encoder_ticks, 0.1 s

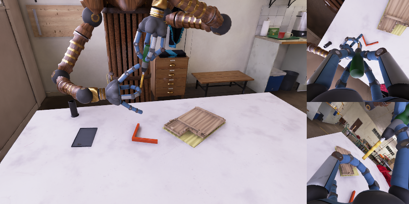R joints 66 38 -91 102 124 -57 10, 597 3 218, 1 100 2, 100 -1 0, 0, tips 0 -8 163, 133 0 167, 0 7 163, -132 0 168. L joints 35 87 -69 112 98 -97 -11, 600 34 397, -1 -24 -97, -4 97 -24, 30, tips 0 25 178, 25 0 178, 1 -24 178, -24 0 178. Torso joints 318. Base. Camera 1467 -108 629, -86 18 -48, 19 98 1
2805,2482,1009,3213,3463,1394,2157,0,0,-8,163,133,0,167,0,7,163,-132,0,168,2448,3035,1263,3318,3168,940,1928,30,0,25,178,25,0,178,1,-24,178,-24,0,178,318,0,0,2048

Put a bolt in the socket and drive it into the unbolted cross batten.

2809,2473,1005,3215,3461,1394,2152,0,0,-7,162,132,0,168,0,5,161,-132,0,168,2448,3035,1264,3318,3169,940,1928,15,4,-2,160,-16,-1,151,1,16,150,10,-1,155,318,0,0,2048
